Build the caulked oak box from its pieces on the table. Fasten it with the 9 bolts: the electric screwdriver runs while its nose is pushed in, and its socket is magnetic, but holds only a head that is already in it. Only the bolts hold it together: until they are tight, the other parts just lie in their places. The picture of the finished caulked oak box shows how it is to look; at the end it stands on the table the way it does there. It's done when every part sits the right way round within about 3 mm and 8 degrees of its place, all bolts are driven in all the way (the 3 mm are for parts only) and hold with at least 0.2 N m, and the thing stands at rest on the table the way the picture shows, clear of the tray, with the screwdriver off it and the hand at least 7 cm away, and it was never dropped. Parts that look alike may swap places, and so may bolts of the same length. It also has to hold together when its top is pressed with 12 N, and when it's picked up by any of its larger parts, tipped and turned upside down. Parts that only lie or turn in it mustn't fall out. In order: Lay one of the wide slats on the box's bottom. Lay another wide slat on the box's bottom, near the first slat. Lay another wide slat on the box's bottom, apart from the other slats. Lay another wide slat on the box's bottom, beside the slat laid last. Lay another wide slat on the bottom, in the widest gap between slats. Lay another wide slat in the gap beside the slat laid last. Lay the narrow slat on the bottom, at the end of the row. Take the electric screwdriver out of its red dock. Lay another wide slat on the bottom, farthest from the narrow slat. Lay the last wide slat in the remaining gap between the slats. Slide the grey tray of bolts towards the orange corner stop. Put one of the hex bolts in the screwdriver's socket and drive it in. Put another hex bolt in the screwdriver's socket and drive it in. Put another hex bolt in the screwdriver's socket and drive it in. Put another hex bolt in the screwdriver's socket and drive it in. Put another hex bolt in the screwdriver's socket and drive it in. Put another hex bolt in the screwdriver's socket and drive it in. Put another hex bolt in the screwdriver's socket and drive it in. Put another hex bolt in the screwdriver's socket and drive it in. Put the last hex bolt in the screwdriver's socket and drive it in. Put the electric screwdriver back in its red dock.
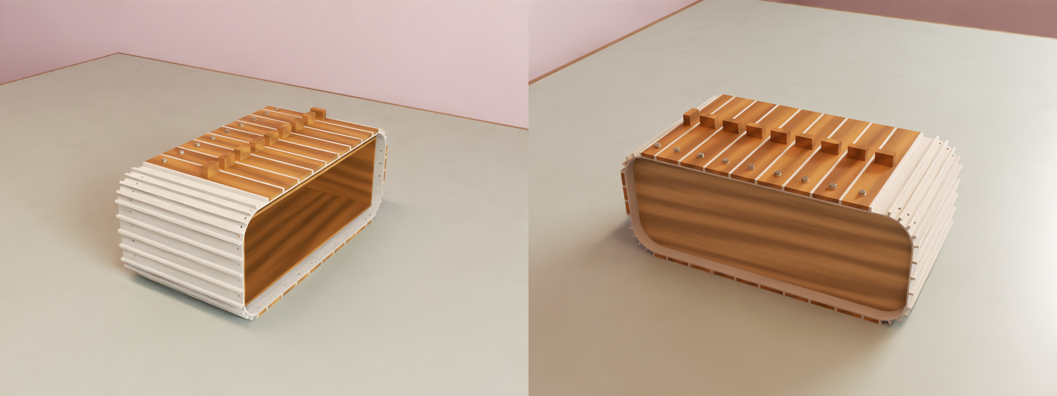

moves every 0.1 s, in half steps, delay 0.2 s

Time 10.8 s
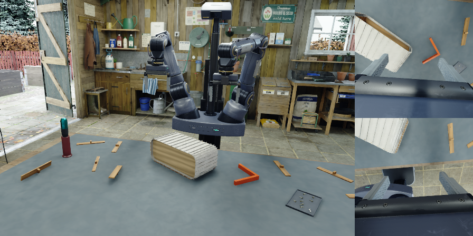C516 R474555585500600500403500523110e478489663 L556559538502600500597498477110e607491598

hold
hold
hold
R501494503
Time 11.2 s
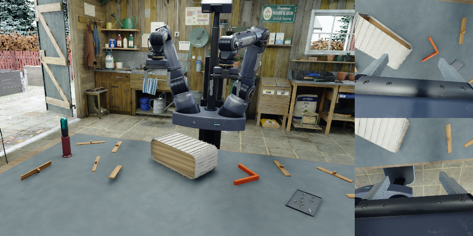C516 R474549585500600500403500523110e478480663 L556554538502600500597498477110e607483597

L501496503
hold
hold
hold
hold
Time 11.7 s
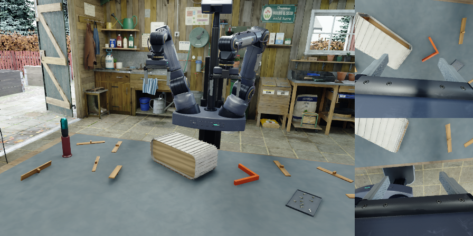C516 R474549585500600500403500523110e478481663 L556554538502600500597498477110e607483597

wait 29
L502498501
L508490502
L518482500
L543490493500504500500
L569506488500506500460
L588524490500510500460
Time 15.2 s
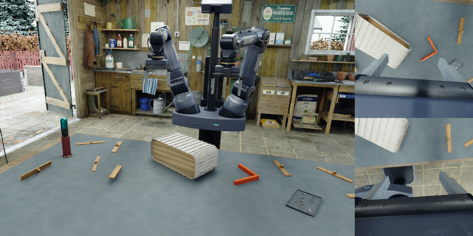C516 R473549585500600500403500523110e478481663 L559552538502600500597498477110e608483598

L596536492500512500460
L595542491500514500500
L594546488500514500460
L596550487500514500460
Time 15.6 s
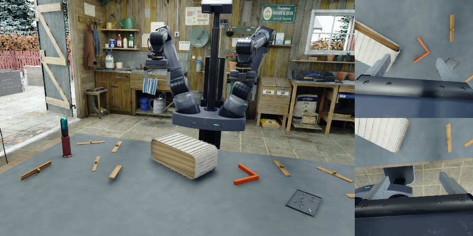C516 R474549585500600500403500523110e478481663 L577558535502600500595499469093e616482601

L598552488500516500462
L595550489498516499500
L592550488498516499500
L592552488500518500500
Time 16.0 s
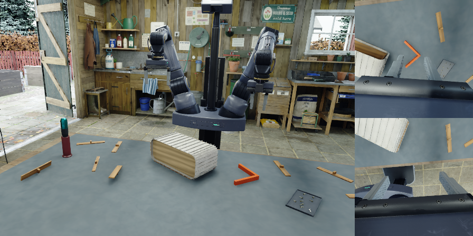C516 R474549585500600500403500523110e478481663 L598569532501600501591499458037e622483602

L590552487500518500500
L593552486498518499500
L591552485498518499500
L593556486500520500500
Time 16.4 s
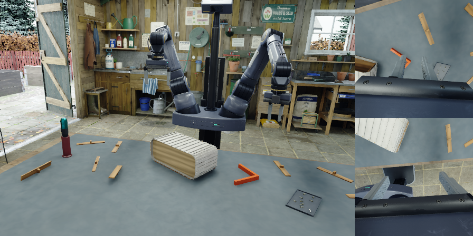C516 R474549585500600500403500523110e478481663 L617580529501600501585500447034e626485599

L590554487500520500500
L587554488498518499500
L587554488498518499500
L589556489499518497500
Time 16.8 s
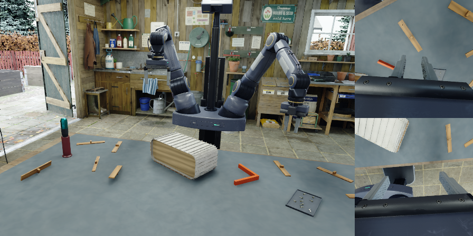C516 R474549585500600500403500523110e478481663 L637593526500600501576500435034e631491592

L589556489499516497500
L590556487500516500500
L589556484500516500500
L588556486498516499500
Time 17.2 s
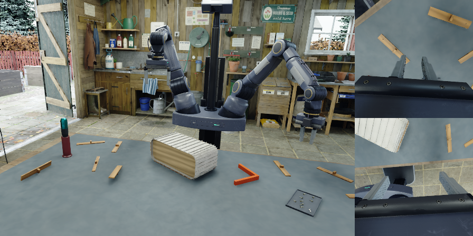C516 R474549585500600500403500523110e478481663 L656605523501600500567500426034e638499584

R499500502 L588554490498516499500
L590556491498514499500
L585556489498512499500
L570552491498510499500
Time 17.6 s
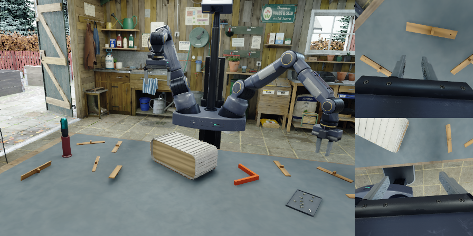C516 R474549585500600500403500523110e478481663 L676618520500600501558500418034e647512578

L556548493498508499500
L535534496
L518522500
L504508500
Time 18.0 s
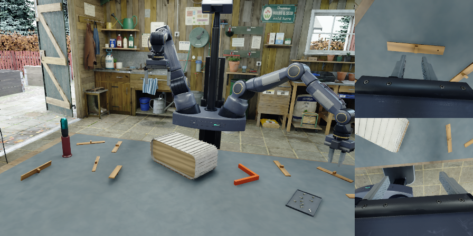C516 R474549585500600500403500523110e478481663 L690629518500600500552500415034e655526574

hold
hold
hold
hold
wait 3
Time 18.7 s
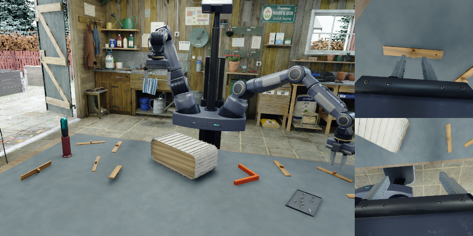C516 R474549585500600501403500523110e478481663 L691631517501600500552499415034e657530573

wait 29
L499502502
L498512504
L498522504
L500526504
L501524503
L499520502500498500500
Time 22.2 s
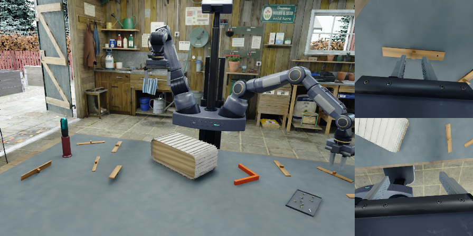C516 R474549585500600500403500523110e478481663 L691634518500600500552500415034e657531573

L499516502
L499510502
L499506502
hold
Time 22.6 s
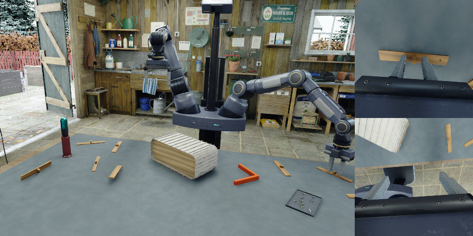C516 R474549585500600501403500523110e478481663 L691639518500600500553500415034e658535572

hold
L499498502500500500466
hold
hold
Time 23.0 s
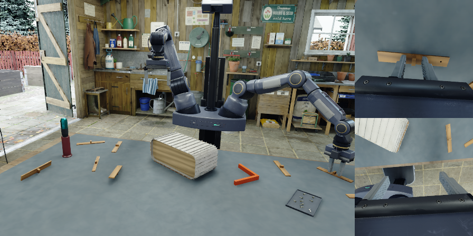C516 R474549585500600500403500523110e478481663 L691640518500600500553500415034e658535571

hold
hold
hold
hold
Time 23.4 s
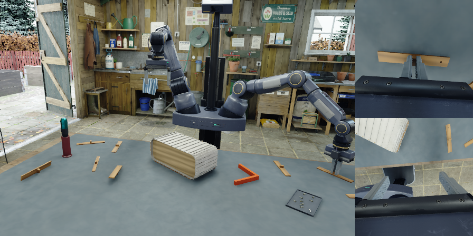C516 R474549585500600501403500523110e478481663 L691640518500600500553500415007e658535571

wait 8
L496488500
L489476499500502500500
L465462495501506498500
L441454490501510498500
L418452486501512498500
L407456487501516498500
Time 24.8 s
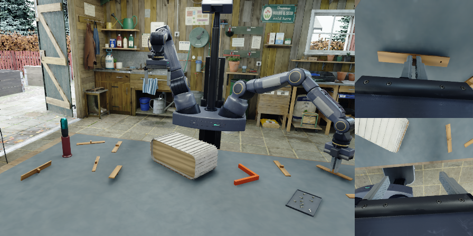C516 R474549585500600501403499523110e478481663 L688636517501600500551500414007e656531572

L398460488501518498500
L395462489503520499500
L396466491503522499500
L397468494501522498500
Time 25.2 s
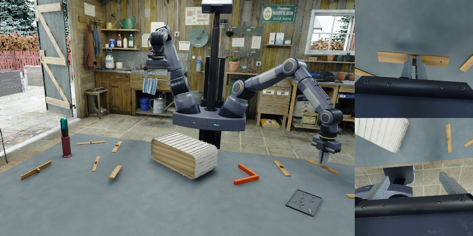C516 R474549585500600501403499523110e478481663 L669627514503600500541499409007e647519571

L395470493502524496500
L399470495502524496500
L398470497501524498500
L397470498499524497500
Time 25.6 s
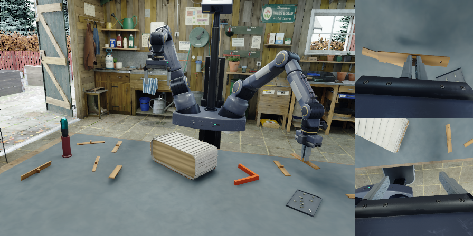C516 R474549585500600501403499523110e478481663 L647620512505600501525500403007e637511571

L394472499499526497500
L395472502500528496500
L396476505502526496500
L395478506501526498500
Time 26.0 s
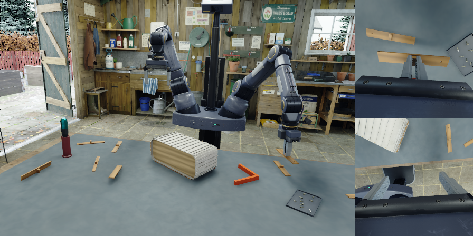C516 R474549585500600501403500523110e478481663 L625614511507600500506499400007e627506571

L395478506499528497500
L397476507499526497500
L394476510499526497500
L393478512499528497500
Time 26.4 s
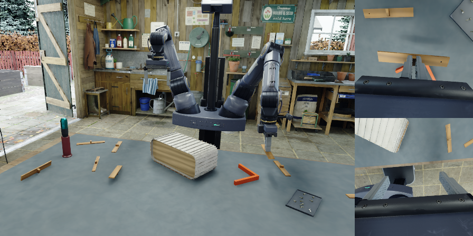C516 R474549585500600501403500523110e478481663 L603609512510600498486499401007e617503571

L392480514499528497500
L394480515499526497500
L394478515499524497500
L393478516499524497500
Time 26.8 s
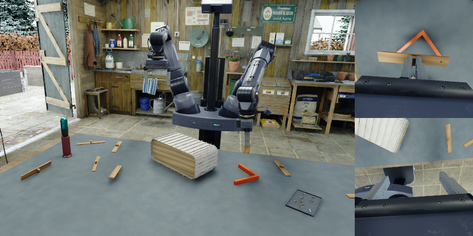C516 R474549585500600500403500523110e478481663 L580605514511599495466500406007e607502571

L392480518497524496500
L399484519497522496500
L395488522498522499500
L395492522498520499500
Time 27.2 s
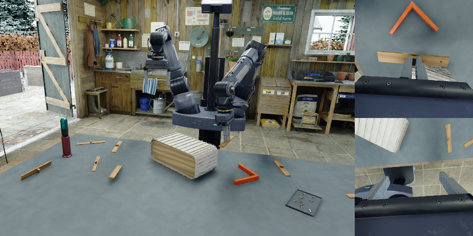C516 R474549585500600500403500523110e478481663 L557601517513599492450500413007e595503571

L396496524498520499500
L401498529498518499500
L411506529498516499500
L426514525498512499500
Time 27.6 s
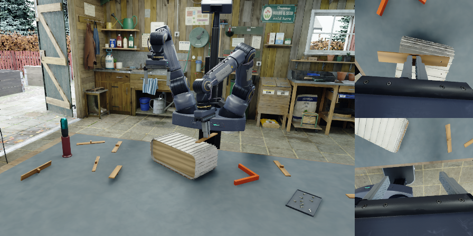C516 R473549585500600500403500523110e478481663 L534599521513599489437500422007e582506571

L455518516
L480518510499502502500
L496514505499502502500
hold
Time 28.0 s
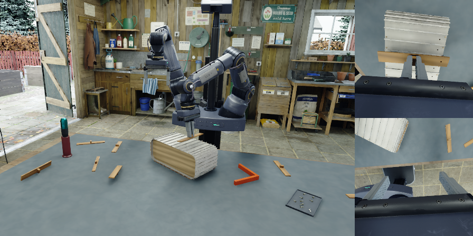C516 R473549585500600500403500523110e478481663 L518602526513598487431500428007e571511572

L504500502500500500500
hold
hold
hold
hold
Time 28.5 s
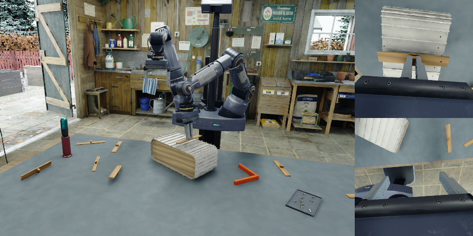C516 R473549585500600500403500523110e478481663 L517604527513598487430499428007e570512572

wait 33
L504504502
L505508503
L505510503
L504512502
L504514502
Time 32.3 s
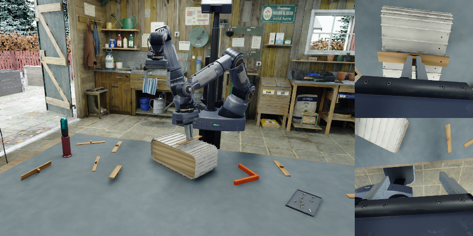C516 R473549585500600500403500523110e478481663 L518605527513598487430499428007e570512571

L504514502
L502510501
L501506503
L501502503
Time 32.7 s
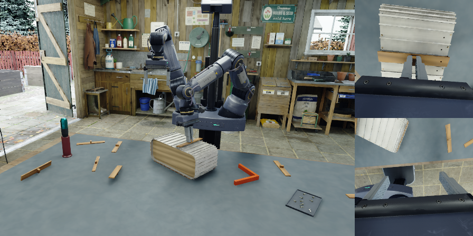C516 R473549585500600500403500523110e478481663 L518608527513598487430499428007e570513571

L500502504
L497500505
L497498505501502503500
L498498504504500506500
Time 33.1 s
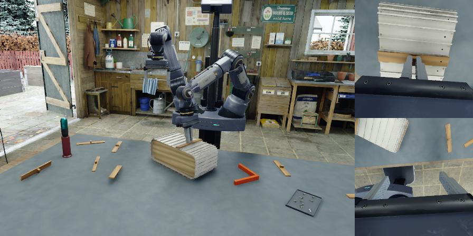C516 R473549585500600500403500523110e478481663 L518609527513598487430499428007e569514571

L498498504508500511500
L501500503512500512500
L501500503514500513500
L502502501514500513500
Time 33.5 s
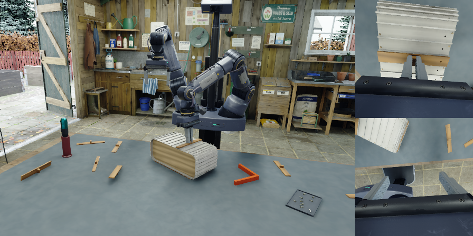C516 R473549585500600500403500523110e478481663 L517609527508599491430499429007e571514570

L502502501510500511500
L502502501
L502502501
hold
